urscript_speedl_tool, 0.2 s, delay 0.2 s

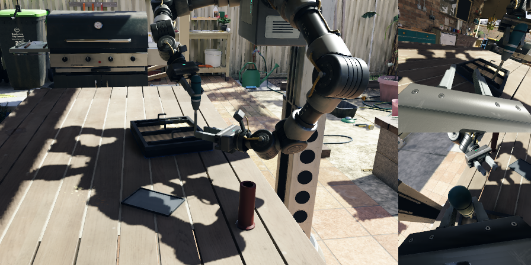R -6 329 1333, 52 64 -56, -74 0 -68, 36. L 19 412 1139, -85 2 53, 53 -1 85, 40. Base. Camera 543, 1 34 94, 100 -2 0

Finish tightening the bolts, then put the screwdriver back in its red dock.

speedl(in_tool([-0.019, -0.001, 0.013, 0.00, 0.00, 0.00]), a=5) # right
rq_move(194) # right
speedl(in_tool([0.000, 0.000, 0.000, 0.00, 0.00, 0.00]), a=5) # left
rq_move(161) # left
set_base([0.000, 0.000, 0.00])
